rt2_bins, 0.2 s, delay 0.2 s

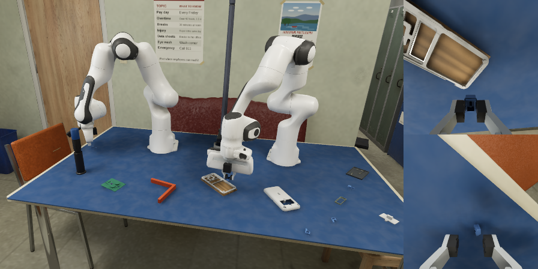R 169 -776 51, 0 0 -100, -79 -61 0, 30. L 452 77 86, 0 0 -100, 16 99 0, 14. Camera 1489 128 681, -92 -16 -36, -18 98 2

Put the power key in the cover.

0 128 128 128 128 128 128 160 104 106 126 128 128 91 226
